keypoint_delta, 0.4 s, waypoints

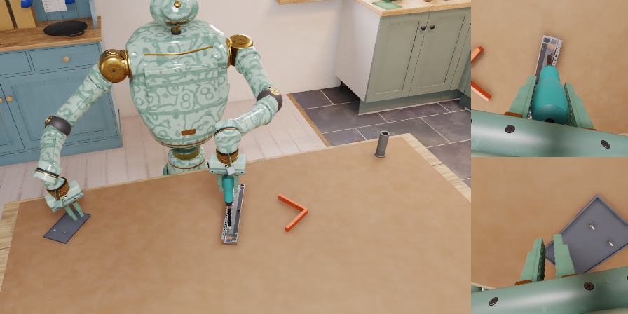R -573 1039 1070, 21 98 6, -83 21 -52, 14. L -35 887 1031, 0 100 -1, -100 0 9, 37. Base. Camera 1108, -1 60 80, 100 1 0

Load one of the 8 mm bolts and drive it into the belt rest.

R469510486446512503465499471 L499502501509501499489501501 B500500500
